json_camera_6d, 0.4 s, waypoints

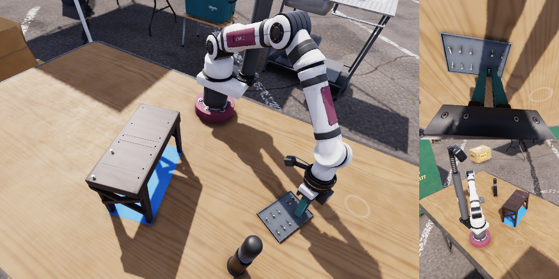R 270 209 621, 2 73 68, 81 -41 42, 12. Camera 619, 7 -65 -76
{"arm": {"position": [0.270, 0.209, 0.621], "rotation": [-0.585, -0.544, 0.601, 0.811, -0.406, 0.421], "gripper": 0.012}}

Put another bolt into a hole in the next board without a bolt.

{"arm": {"position": [0.267, 0.217, 0.633], "rotation": [-0.592, -0.540, 0.598, 0.806, -0.412, 0.426], "gripper": 0.012}}
